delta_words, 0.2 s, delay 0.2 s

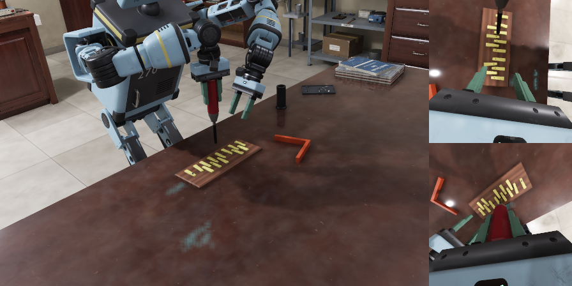R -47 487 1176, -1 100 0, -92 -1 -39, 33. L 34 591 1276, -42 84 -33, -61 0 79, 57. Base. Camera 731, -4 48 88, 100 8 0

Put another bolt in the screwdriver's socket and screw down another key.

R right 28 up 18 away 29 tipaway 0 close 33 L right 70 down 8 away 73 tipaway 9 ccw 9 tipright 10 close 9 B500500500
